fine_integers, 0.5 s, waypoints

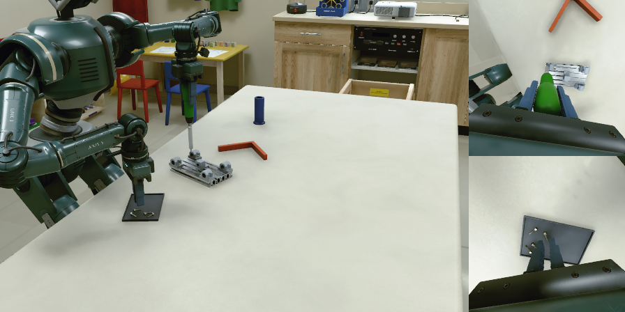R 361 -215 37, 0 0 -100, -74 67 0, 12. L 348 131 218, 0 0 -100, 87 -50 0, 36. Base. Camera 1052 -1245 682, -34 85 -39, 93 37 -1
36144,-21541,3669,12724,-28709,-11,1179,34758,13061,21823,-27173,-15735,-47,3618,0,0,0

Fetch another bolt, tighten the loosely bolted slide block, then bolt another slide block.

36241,-21577,2491,12725,-28714,-16,1179,34762,13065,21653,-27200,-15739,-22,2620,0,0,0
